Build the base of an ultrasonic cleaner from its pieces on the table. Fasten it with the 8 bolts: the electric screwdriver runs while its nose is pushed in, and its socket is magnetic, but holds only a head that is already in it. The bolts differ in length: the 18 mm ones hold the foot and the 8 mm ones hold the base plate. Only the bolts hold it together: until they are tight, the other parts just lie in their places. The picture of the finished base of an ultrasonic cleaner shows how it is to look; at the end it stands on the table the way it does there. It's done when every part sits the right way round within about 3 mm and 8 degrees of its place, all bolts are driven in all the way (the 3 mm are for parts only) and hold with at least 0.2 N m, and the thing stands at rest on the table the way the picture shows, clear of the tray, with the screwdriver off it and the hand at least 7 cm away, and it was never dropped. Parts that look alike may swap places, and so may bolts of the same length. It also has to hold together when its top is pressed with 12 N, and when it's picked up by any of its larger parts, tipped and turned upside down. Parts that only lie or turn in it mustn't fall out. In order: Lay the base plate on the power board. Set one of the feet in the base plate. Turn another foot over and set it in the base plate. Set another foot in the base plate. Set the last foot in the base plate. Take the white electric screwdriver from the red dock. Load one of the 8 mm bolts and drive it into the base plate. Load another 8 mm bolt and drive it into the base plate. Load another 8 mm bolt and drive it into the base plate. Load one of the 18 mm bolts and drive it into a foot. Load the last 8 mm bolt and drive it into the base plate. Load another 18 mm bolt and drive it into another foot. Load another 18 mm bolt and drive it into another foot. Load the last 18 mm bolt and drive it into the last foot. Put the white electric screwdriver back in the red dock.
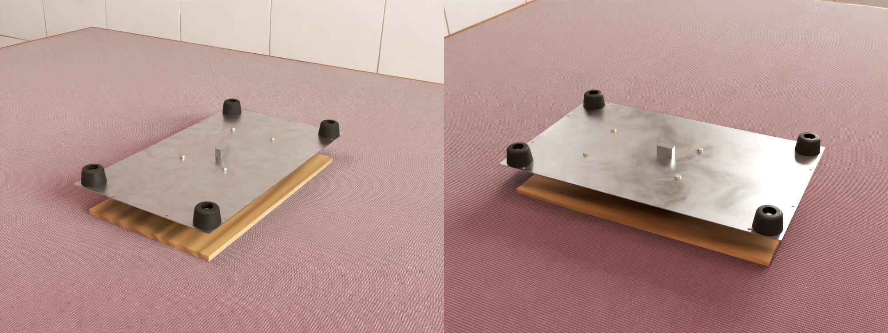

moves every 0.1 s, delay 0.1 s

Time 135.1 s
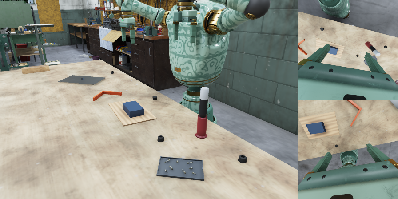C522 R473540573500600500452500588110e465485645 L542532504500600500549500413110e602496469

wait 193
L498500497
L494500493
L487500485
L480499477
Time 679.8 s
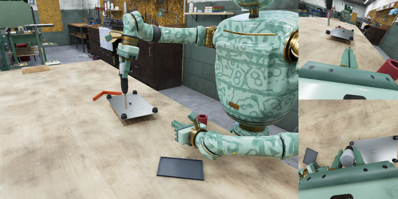C522 R476562471476596487453500588031e508527546 L526605447452510587588498548002e624590392

R543491479
R545491478
R545490477
R545490477
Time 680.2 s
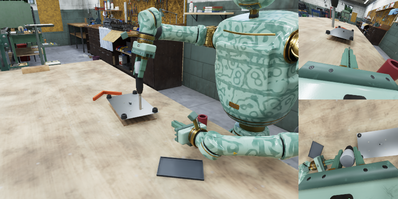C522 R493560462476596487453500588031e509522540 L526605447452510587588498548002e624590392

R546490477
R545491478e509487473
R542492480
R536496483
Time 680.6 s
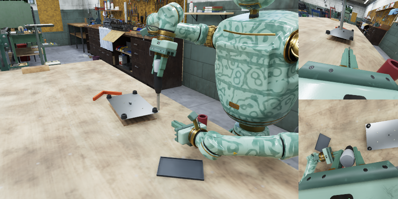C522 R512556452476596487453500588031e512515529 L526605447452510587588498548002e624590393

R528500487
R519503492
R511505496
R505505499
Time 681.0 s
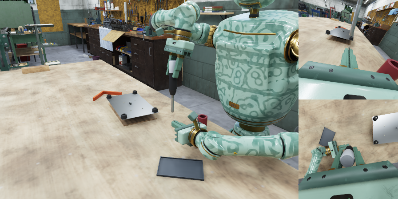C522 R524556446476596487453500588031e515512522 L526605447452510587588498548002e624590393

R502504500
R501502500
hold
hold
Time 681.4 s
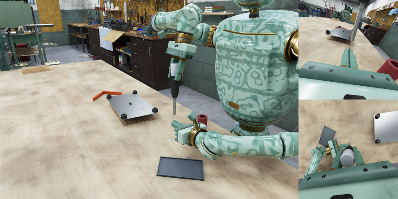C522 R525558445476596487453500588031e515513521 L526605447452510587588498548002e624590393

R500499501
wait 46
R501500500
R501502500
R501505500
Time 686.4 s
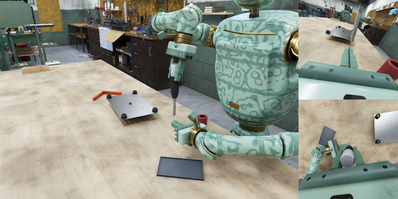C522 R525559445476596487453500588031e515513521 L526605447452510587588498548002e624590393

R501507501
R500507501
R500505500
R501504500
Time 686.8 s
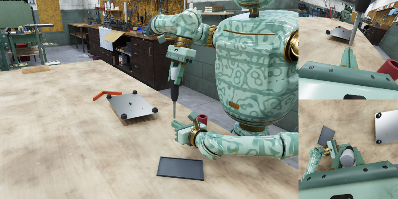C522 R525562445476596487453500588031e514515521 L526605447452510587588498548002e624590393

R501503500
R501502501
R501502501
R501502501
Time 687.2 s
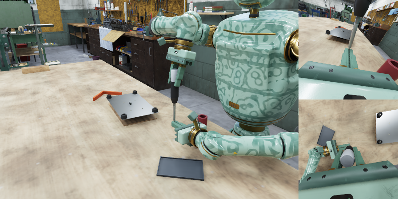C522 R525564445476596487453500588031e514516521 L526605447452510587588498548002e624590393

R501504500 L500498500
R501505500
R501507500
R501507500
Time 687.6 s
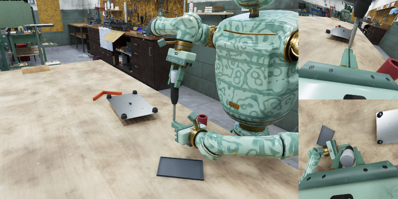C522 R525565445476596487453500588031e514517521 L526605447452511587588498548002e624590393

R501507500
R501504500
R501500501
R501498501
